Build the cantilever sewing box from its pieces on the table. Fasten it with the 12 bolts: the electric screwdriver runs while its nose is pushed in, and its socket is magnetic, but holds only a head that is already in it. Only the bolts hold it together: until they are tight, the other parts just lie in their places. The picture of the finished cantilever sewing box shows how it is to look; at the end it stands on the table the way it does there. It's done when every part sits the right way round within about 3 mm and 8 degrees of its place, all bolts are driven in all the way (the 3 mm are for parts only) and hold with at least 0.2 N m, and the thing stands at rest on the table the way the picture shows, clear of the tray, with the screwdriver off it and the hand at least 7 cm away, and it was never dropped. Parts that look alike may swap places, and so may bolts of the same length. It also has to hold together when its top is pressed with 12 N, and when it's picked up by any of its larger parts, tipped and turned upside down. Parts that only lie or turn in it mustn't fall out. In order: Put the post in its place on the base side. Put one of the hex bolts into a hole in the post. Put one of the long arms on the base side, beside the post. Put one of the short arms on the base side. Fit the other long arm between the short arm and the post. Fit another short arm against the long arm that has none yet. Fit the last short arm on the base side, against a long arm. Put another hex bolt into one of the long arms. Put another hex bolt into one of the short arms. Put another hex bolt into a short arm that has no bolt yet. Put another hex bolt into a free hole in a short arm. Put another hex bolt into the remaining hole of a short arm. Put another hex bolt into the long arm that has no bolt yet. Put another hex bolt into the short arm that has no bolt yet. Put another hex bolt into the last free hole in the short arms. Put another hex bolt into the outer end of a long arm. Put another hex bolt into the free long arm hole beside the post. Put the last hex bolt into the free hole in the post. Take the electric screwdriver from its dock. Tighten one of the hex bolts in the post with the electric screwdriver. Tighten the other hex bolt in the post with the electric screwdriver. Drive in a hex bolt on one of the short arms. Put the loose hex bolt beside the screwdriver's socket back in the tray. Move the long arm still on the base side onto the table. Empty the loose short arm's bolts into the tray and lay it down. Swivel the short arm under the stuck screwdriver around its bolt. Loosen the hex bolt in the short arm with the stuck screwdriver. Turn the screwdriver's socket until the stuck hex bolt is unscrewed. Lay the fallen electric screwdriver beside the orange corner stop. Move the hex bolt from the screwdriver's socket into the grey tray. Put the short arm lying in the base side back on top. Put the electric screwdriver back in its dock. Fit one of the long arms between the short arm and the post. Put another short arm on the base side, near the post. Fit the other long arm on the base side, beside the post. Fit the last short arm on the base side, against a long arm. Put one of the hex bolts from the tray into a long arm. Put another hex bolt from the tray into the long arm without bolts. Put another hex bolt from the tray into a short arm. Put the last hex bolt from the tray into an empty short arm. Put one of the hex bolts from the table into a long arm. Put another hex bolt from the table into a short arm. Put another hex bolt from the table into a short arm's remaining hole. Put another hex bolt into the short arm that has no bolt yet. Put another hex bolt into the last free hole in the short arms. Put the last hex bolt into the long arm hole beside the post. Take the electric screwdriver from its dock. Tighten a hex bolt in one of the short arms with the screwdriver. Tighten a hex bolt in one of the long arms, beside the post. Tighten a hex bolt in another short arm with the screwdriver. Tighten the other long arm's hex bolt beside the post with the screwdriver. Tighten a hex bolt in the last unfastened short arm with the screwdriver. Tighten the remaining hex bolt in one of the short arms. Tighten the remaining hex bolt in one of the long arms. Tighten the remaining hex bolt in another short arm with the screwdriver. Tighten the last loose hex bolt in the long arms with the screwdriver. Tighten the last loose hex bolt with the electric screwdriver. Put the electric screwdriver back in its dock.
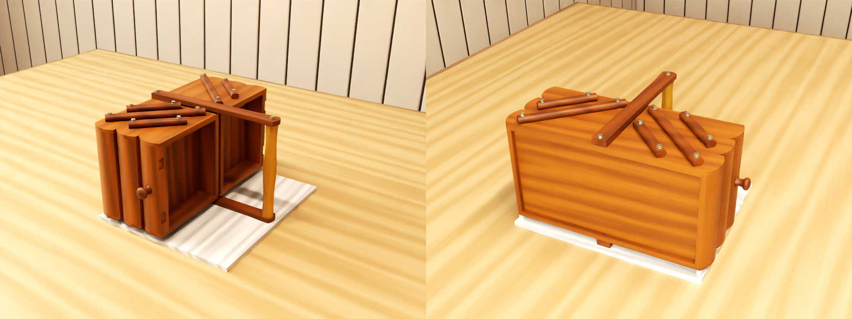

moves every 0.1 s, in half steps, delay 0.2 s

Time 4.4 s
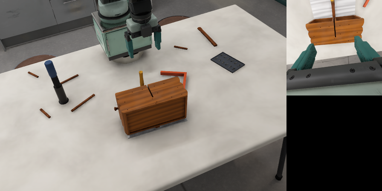C544 R489647458500600500592500539094e466554529

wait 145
R500494500
R500480500
R505472509500498500500
R524490538500490500500
R545512562500480500500
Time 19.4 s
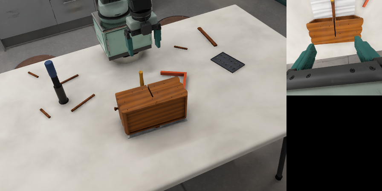C544 R490643459500600500592500539094e465553530

R554528570500476500500
R563534570500474500460
R573538566500474500460
R576536561500476500460
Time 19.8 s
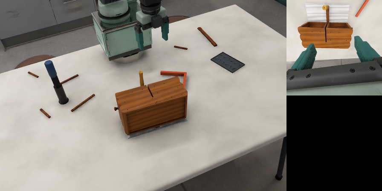C544 R501648473500600500584500555094e467551537

R579538561500474500460
R577536559500476500500
R577536562501476499500
R574534565501476499500
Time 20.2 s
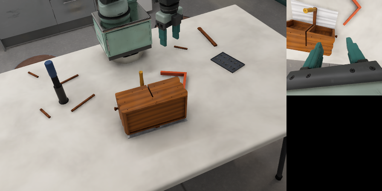C544 R518656487500600500572500569046e473552538

R567534569500478500500
R565534573500480500500
R564534577500478500500
R560534578500478500500
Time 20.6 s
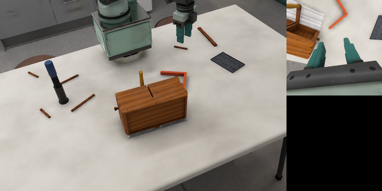C544 R533664502500600500559500581046e481554539

R558534583501478499500
R550532582501480499500
R545532586500480500500
R541532588500478500500
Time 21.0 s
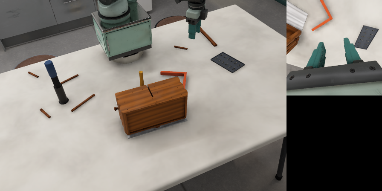C544 R545671520500600500545500589046e490557542

R535530588500478500500
R531532592500478500500
R527534596501478499500
R524534596501476499500
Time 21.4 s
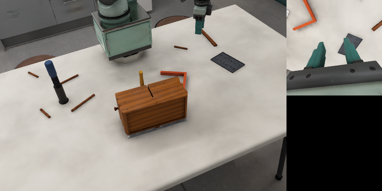C544 R553679540500600500530500596046e498560547

R519536597500474500500
R519538597500474500500
R522538591500476500500
R528538589501476499500
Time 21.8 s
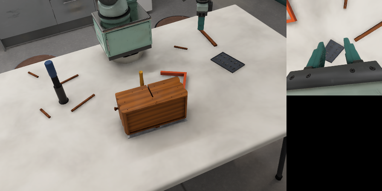C544 R558687562500600500511500599046e507564555

R537538589501474499500
R544536585500476500500
R549538585500476500500
R551536581500476500500
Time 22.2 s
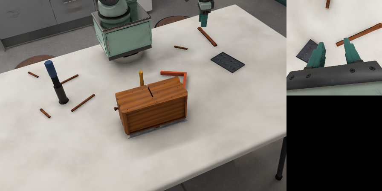C544 R565695581500600500492500600046e517572564

R551536578501476499500
R546532572501478499500
R538528561499482499500
R528524545499488499500
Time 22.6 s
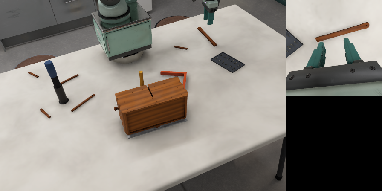C544 R576703598499600500474499597046e527584573

R516524523501492499500
R507520507
R503510503
hold
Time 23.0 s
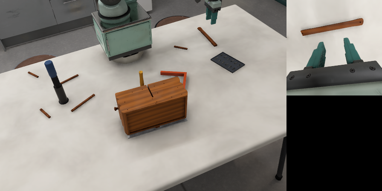C544 R580708604500600500468500595046e530590577

hold
hold
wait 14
R500502497500496500500
R500506494500486500500
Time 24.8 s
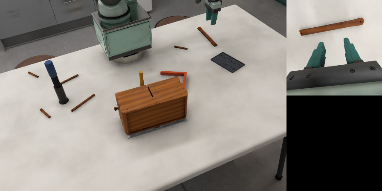C544 R580708605500600500468500595046e530590577

R500510492500472500485
R499516487500456500500
R498520483500444500500
R498522480500438500500
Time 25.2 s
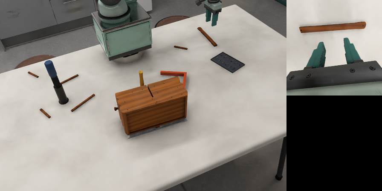C544 R580710603500600500449500586034e531592574

R499522479500436500500
R499524482500436500500
R499524482500436500500
R499524479500434500500
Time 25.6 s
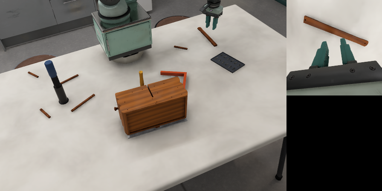C544 R579715599500600501415500553031e534597567

R499524479500434500500
R498524480499436499500
R498524480499438499500
R501522483500446500500
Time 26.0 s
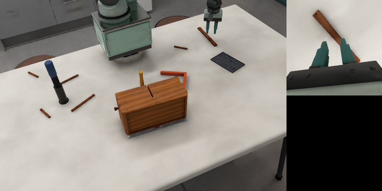C544 R579721594500600500400500505031e535602561

R499524484500456500500
R499526490500468500500
R500526497500482500500
R500524497500492500500
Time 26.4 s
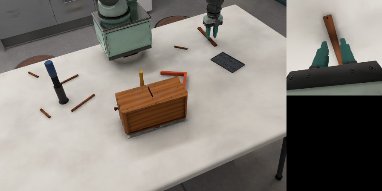C544 R579726591500600500404500472031e537607556

R499518499
R500510500
R500506500500500500495
hold
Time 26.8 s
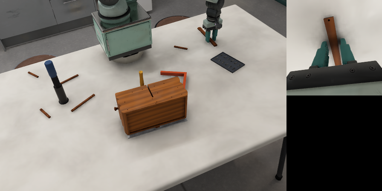C544 R579730591500600500405500468031e538610556

hold
hold
R500502500500502500497
hold
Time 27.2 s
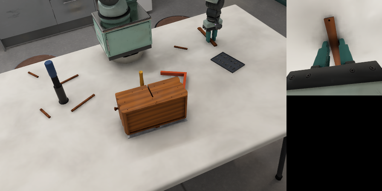C544 R579730591500600500405500468026e538610556

R500502500500500500496
hold
R500502500500500500480
hold
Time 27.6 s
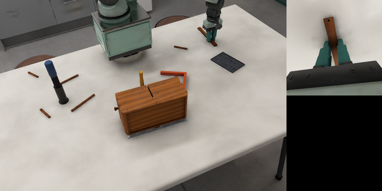C544 R579730591500600500405500468020e538610556

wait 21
R499498501
R497484500
R496466493
R481456468
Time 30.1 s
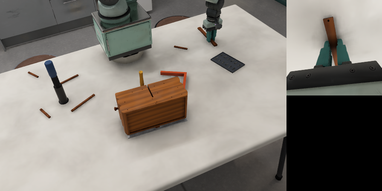C544 R579729591500600500405500468018e537609556

R465458442
R456462426
R449464419
R447468420
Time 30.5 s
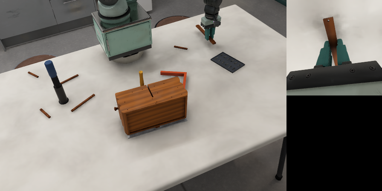C544 R572720579500600500405500468018e531597548

R448470418
R452470416
R456468415501502501500
R460468414
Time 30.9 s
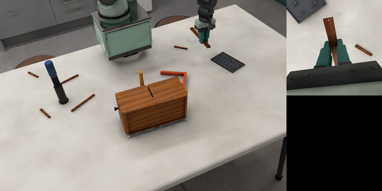C544 R561713561500600500405500468018e521587536

R465468410
R468468407
R469468406
R465468404
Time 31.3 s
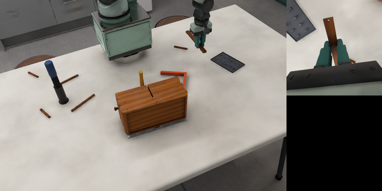C544 R554705542500600501405500469018e508581524

R463468408
R458470411
R453470412
R450470418
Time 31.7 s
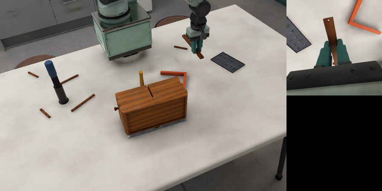C544 R545698521500600501405500469018e494577513

R446470422
R440470422
R437470427
R433470428
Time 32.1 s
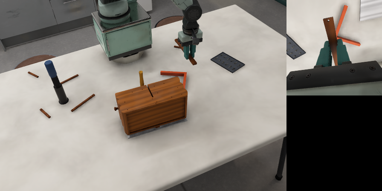C544 R534692503500600501405500469018e478573508

R430472431
R427478431
R429484430
R433490426501502501500
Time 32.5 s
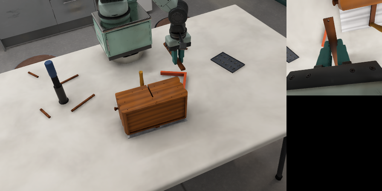C544 R521686489500600501405500469018e466571506

R438494421
R440498419
R442500415
R446502416
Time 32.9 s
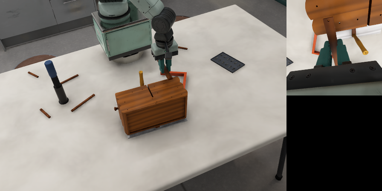C544 R505684470500600502405500470018e451573502

R452506422
R460510436
R469514452
R484518474
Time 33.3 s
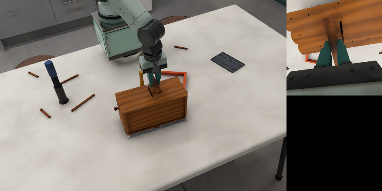C544 R494685453500600502405500470018e444580497

R497520491
R501512499
hold
hold
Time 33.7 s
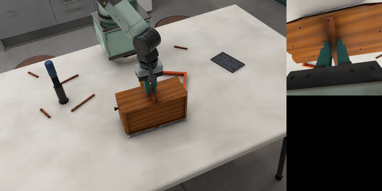C544 R492689450500600501405500470018e444583494

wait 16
R500502500
R501508499
R501512499503500500500
R501510499
R500508497
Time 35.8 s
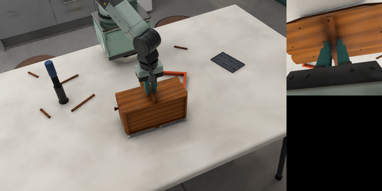C544 R493690450500600502405500470018e444584494

R500506497
R500504500
R500502500500498500500
hold
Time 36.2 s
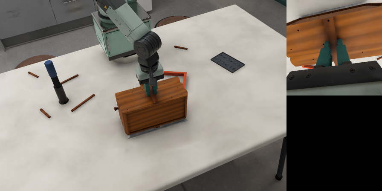C544 R493691449500600503405500470018e444585493

hold
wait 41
R500502500500500500515
R500502500500500500504
hold
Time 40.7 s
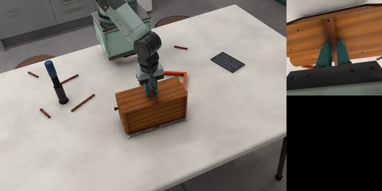C544 R493692449500600502405500469018e444585493

hold
hold
hold
R501498501
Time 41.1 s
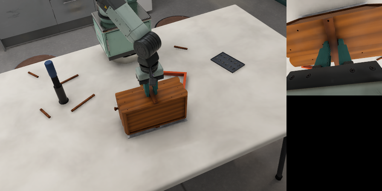C544 R493692449500600502405500469022e444585493

R501484501
R504468504500502500500
R526462522500510500500
R552466544500518500500
R569476559500522500500
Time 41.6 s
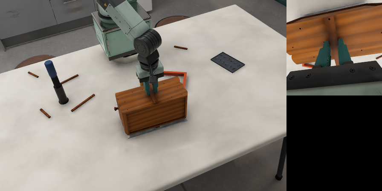C544 R494687450500600502404500471022e445581495

R576488566500524500540
R576496566500526500540
R578500569500528500540
R576506569500526500540
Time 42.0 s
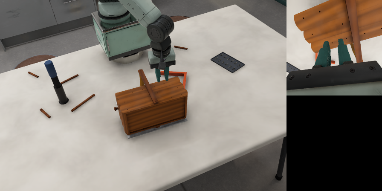C544 R509683464500600502401500487030e456575500

R574512568500526500540
R576518566500526500528
R578522566499526499500
R576526566500526500500
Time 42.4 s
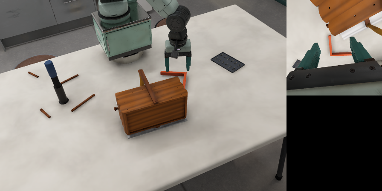C544 R525685479500600502400500508087e471574505

R573526566500524500500
R573526566500524500500
R577526568499526499500
R574524565500526500500
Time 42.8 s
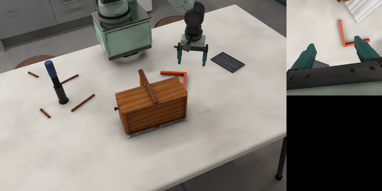C544 R542690494500600501404500527094e486576509

R576524566500524500500
R574524565500524500500
R573524566500526500500
R573524566499526499500
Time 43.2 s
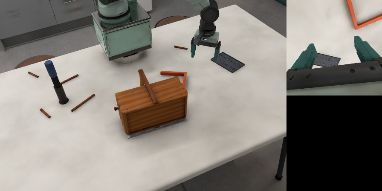C544 R558696509500600501411500545094e502581516

R571524565499524499500
R576524569500524500500
R574526568500526500500
R570526563500524500500
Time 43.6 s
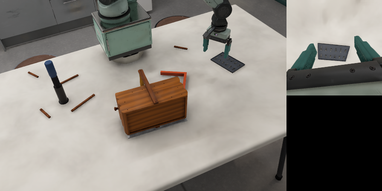C544 R574701523500600501422500562094e516588526

R565524557500522500500
R555522550499520499500
R543520540499516499500
R528518524500508500500
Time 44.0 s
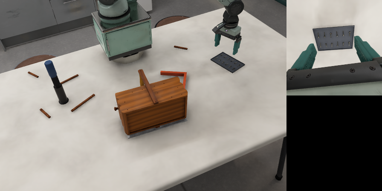C544 R587706536500600501433499574094e525595534

R514516509500504500500
R506512503
hold
hold
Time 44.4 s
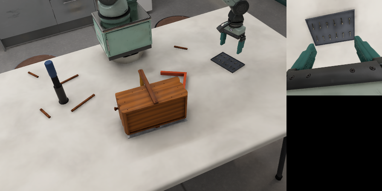C544 R594711542500600500439500579094e530602539

hold
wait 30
R499500501500506500500
R499500501500516503500
R497502503503530509500
